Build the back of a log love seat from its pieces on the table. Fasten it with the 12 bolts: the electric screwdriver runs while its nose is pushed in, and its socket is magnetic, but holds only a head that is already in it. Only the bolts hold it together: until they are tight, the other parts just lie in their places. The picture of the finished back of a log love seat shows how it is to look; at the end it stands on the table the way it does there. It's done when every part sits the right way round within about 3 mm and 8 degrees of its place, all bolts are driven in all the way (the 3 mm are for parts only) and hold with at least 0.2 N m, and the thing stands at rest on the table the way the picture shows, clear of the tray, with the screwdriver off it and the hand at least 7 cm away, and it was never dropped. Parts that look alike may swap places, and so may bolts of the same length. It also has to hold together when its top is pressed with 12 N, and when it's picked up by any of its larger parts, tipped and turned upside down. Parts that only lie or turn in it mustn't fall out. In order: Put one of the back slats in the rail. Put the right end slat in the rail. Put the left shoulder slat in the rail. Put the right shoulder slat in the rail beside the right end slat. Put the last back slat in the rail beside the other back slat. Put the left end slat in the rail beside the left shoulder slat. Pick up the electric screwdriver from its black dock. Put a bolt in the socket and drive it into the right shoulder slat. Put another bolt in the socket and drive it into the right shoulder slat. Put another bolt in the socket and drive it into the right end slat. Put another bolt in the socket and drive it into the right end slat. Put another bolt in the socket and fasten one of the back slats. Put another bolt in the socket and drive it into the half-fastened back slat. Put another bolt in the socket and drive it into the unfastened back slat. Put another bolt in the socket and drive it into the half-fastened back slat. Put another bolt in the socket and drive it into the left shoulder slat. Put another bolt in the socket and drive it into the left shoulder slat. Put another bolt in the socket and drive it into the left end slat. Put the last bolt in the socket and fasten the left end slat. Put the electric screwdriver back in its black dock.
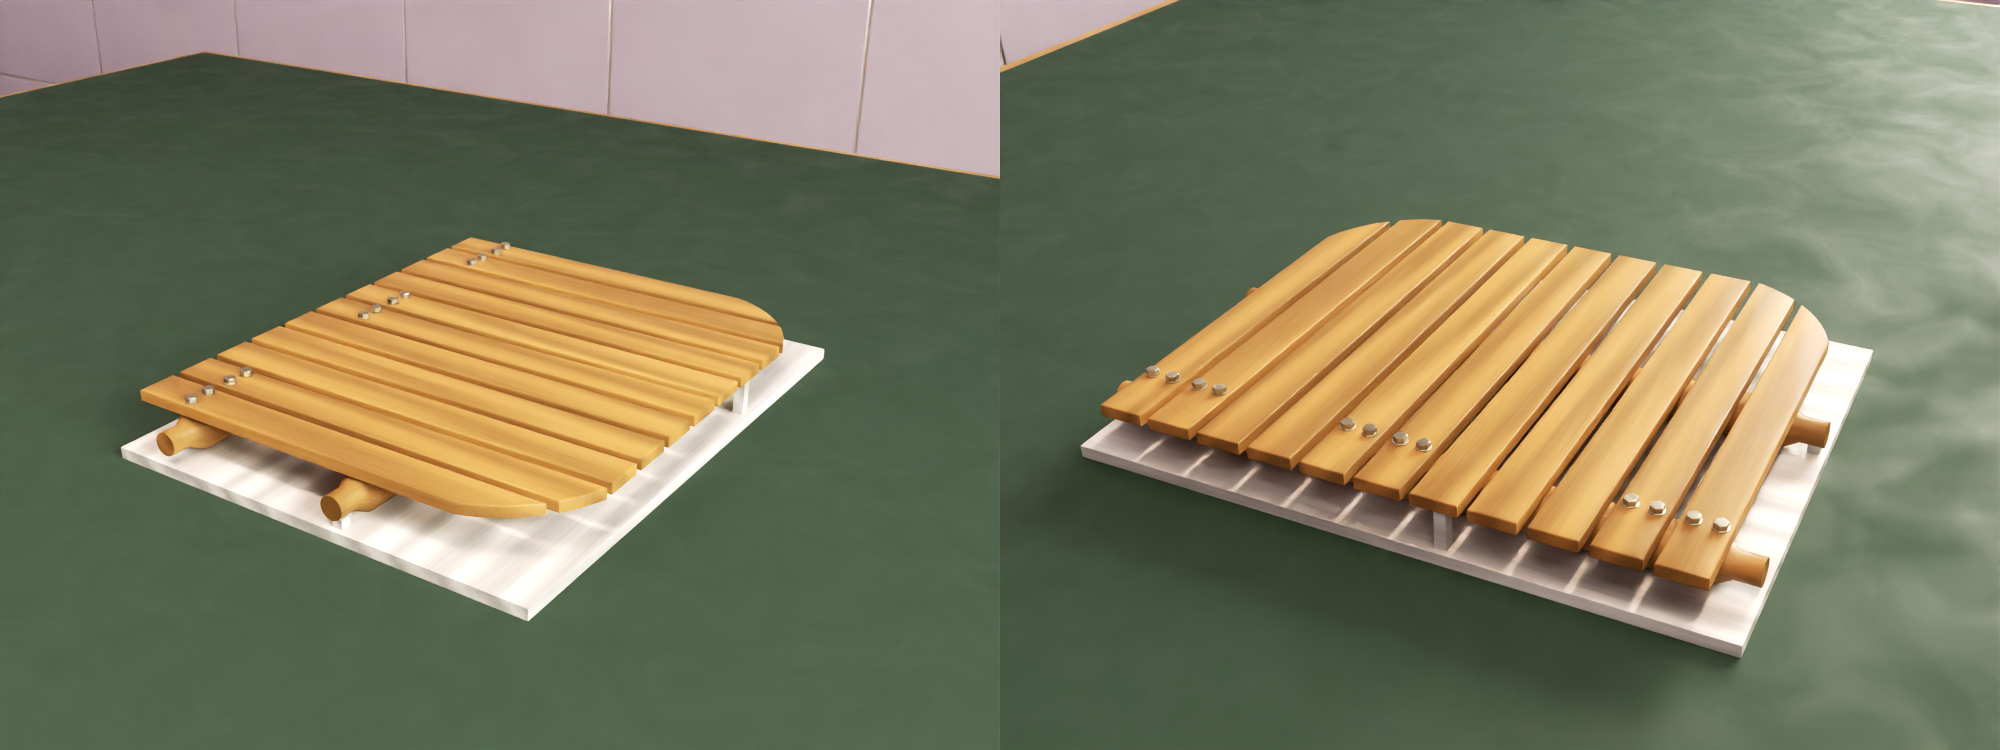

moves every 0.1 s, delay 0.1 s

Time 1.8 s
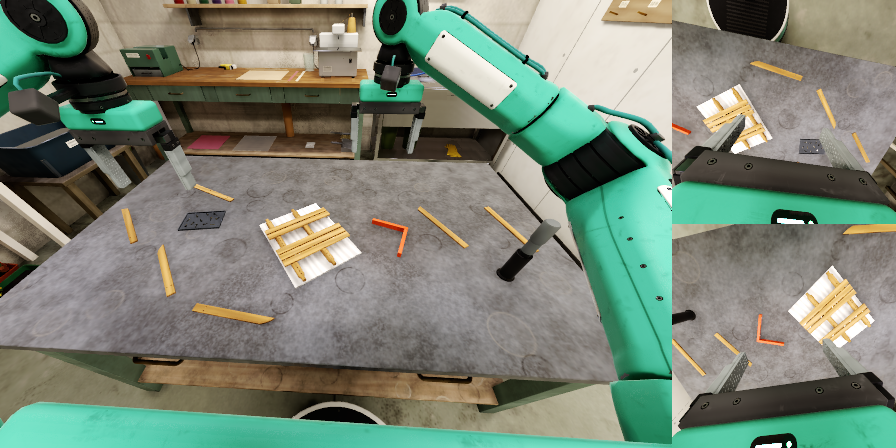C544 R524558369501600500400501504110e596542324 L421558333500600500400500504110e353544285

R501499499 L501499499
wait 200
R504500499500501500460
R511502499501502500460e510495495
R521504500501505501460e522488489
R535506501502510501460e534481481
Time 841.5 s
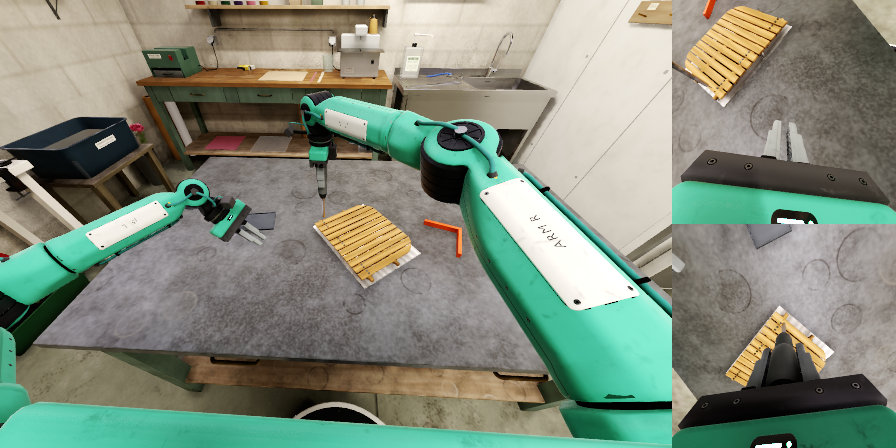C544 R488602402500600500511500599034e546543328 L443627361560580498455532417010e357585286

L477488476510518526500
L476486476508519526500
L476485475506519525500
L476484475504517522500
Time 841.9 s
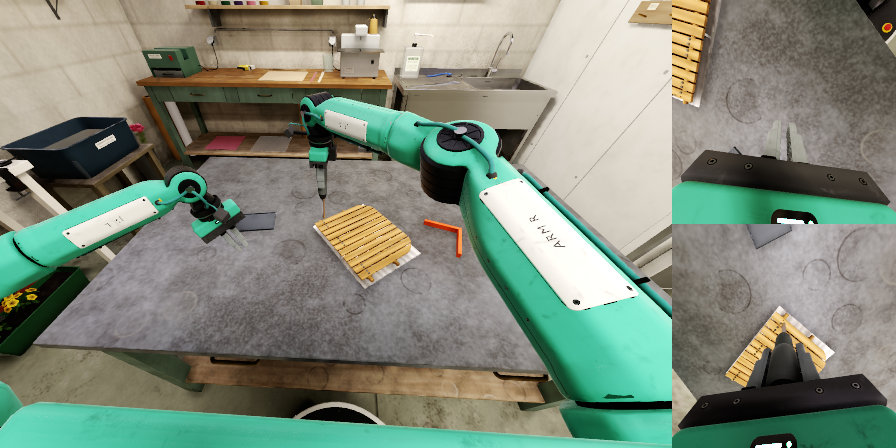C544 R488602402500600500511500599034e546544328 L433622351526597499425520437010e354577285

L478486475502513518500
L483488479501509513500
L489491484500506508500
L494495490500504504500
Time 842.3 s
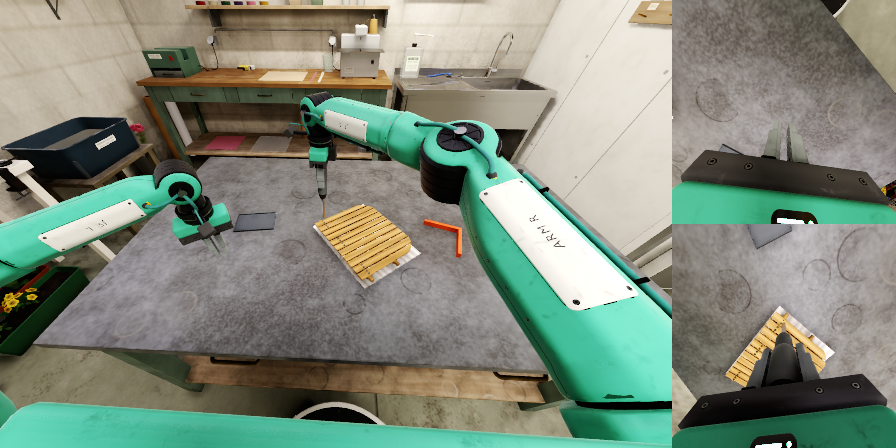C544 R488602402500600500511500599034e546544328 L424617342503600501413503451010e352572283

L498498495
hold
hold
hold
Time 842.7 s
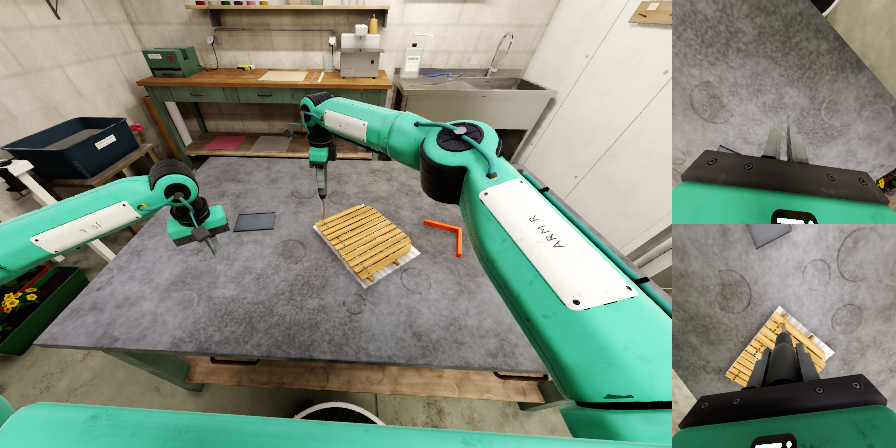C544 R488602402500600500511500599034e546544328 L423616341500600501412501453010e351572282

hold
hold
hold
hold
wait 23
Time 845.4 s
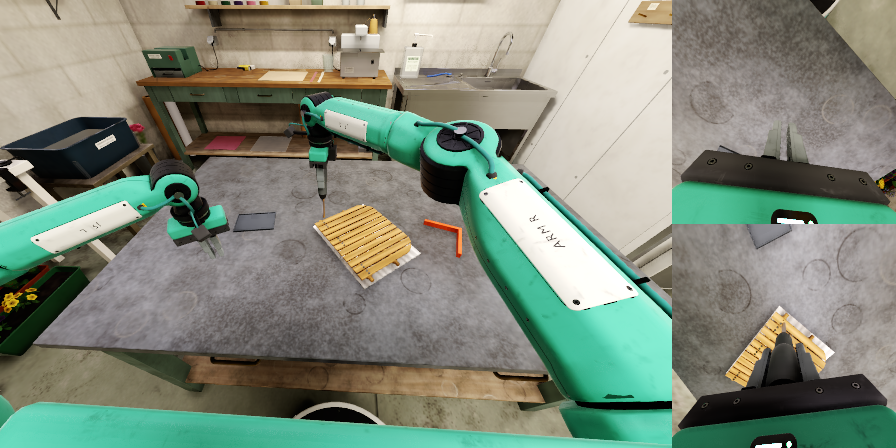C544 R488602402500600500511500599034e546544328 L423616341501600500412501453010e351572282

hold
hold
hold
hold
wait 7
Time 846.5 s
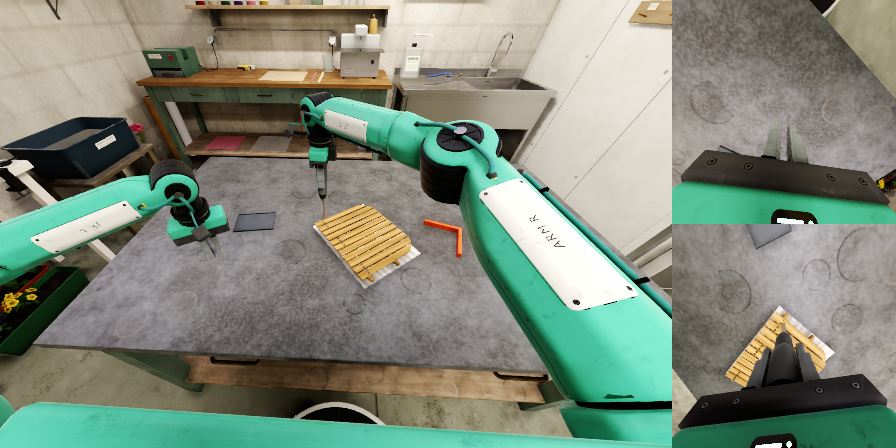C544 R488602402500600500511500599034e546544328 L423616341501600500412501453010e351572282

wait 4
R499499498
R498500499
R498501499
hold
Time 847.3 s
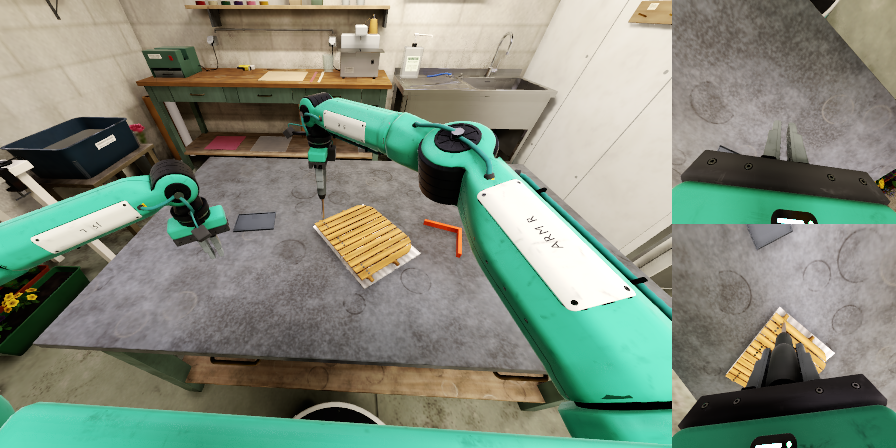C544 R487602402500600500511500599034e545544328 L423616341501600500412501453010e351572282

R501500498
R501501498
R502501498
R502500498
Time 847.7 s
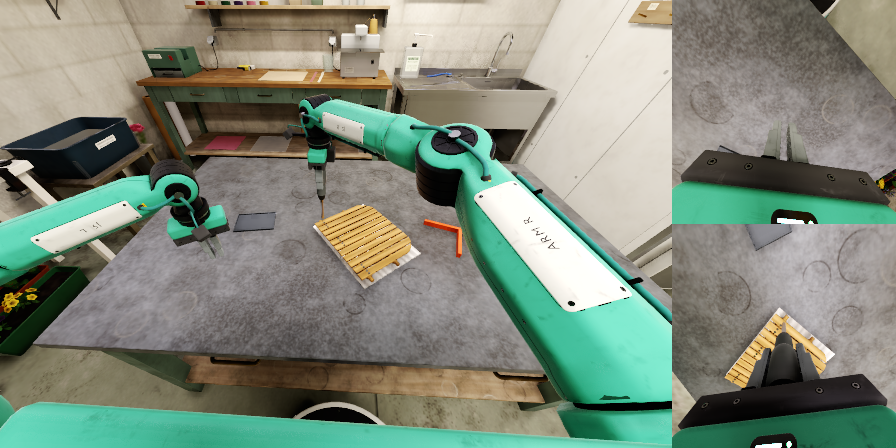C544 R487604402500600500511500599034e545545328 L423616341501600500412501453010e351572282

R502500497
hold
R501501498
hold
